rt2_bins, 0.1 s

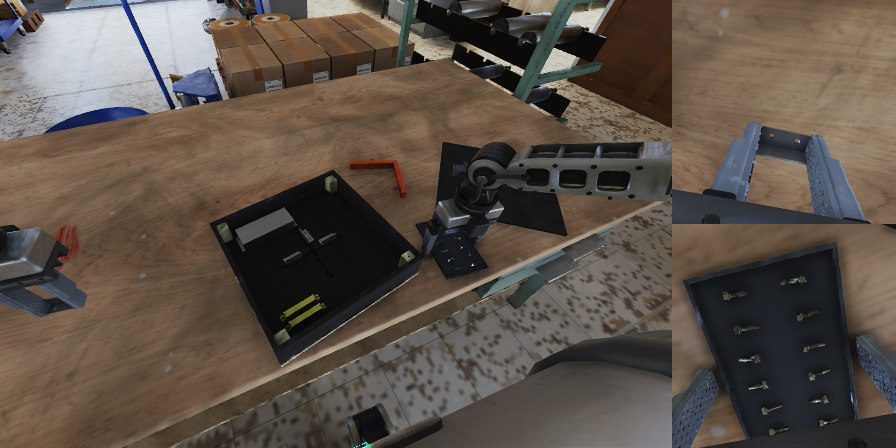R 372 -383 773, 0 0 -100, -9 -100 0, 108. L 399 281 901, 0 0 -100, 7 100 0, 35. Base. Head -20 50. Camera 112 -26 1269, 61 -22 -76, -33 -94 0

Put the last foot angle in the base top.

0 128 128 128 128 128 128 5 128 128 128 128 128 128 210 128 128 128 128 128
